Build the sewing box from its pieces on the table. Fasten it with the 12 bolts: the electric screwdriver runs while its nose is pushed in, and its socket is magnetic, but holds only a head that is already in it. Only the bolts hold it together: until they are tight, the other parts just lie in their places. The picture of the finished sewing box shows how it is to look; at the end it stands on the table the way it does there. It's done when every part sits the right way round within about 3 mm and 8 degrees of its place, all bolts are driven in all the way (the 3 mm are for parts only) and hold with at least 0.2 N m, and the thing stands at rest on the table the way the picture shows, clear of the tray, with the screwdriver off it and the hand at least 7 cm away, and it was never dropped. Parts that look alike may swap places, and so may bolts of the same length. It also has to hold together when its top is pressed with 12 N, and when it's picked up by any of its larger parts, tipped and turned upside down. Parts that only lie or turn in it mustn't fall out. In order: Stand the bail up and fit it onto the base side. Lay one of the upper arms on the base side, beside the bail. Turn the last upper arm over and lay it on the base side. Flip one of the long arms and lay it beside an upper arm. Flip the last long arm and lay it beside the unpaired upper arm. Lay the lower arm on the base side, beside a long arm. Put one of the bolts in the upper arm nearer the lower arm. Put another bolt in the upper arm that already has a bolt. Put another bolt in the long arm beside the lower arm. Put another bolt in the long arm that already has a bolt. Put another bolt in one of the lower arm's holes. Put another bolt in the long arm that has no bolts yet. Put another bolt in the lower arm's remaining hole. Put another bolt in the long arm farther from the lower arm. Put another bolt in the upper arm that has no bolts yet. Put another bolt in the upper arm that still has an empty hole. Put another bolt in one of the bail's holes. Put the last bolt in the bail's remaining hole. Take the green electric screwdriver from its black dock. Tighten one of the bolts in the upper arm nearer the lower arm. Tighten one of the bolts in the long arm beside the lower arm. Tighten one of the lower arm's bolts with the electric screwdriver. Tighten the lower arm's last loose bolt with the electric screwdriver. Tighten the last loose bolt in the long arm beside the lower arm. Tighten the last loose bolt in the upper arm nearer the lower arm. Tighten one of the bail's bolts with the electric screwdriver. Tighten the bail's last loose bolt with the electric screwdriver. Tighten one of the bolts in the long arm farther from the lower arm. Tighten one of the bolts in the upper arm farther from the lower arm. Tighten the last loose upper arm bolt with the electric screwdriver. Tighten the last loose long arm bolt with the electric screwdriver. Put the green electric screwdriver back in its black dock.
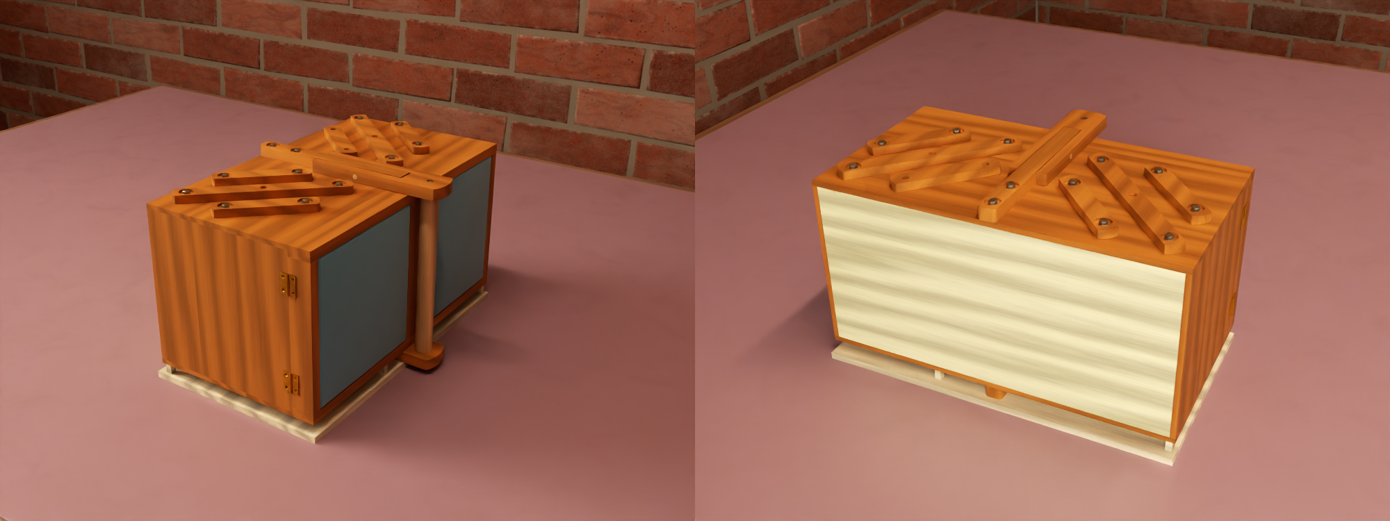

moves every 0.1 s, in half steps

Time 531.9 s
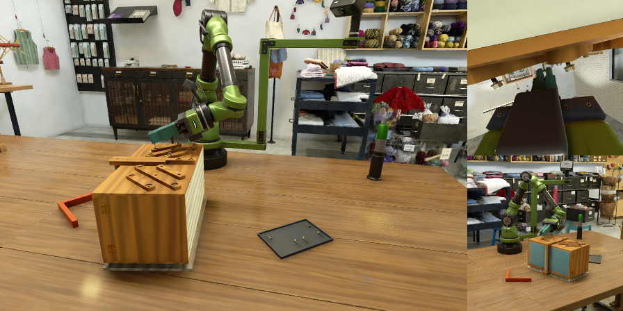C520 R449552423408535482518496402006e485477487

R503508501
R500506500
R497504499
R496502500
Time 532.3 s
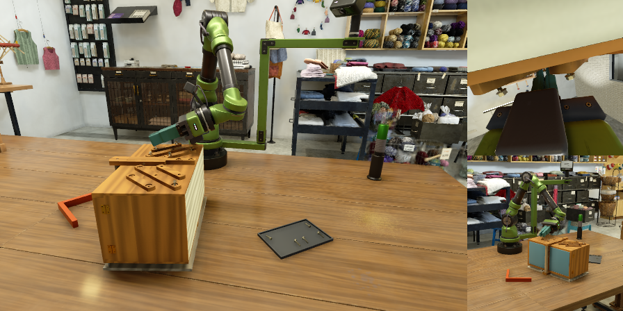C520 R449553423408535482518496402006e486478486

R496502500
hold
R497502499
R500502500
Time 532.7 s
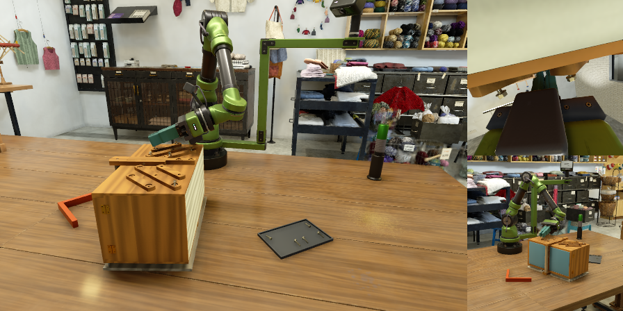C520 R448553423408535482518496402006e485478486

R500502500
R500502500
hold
hold
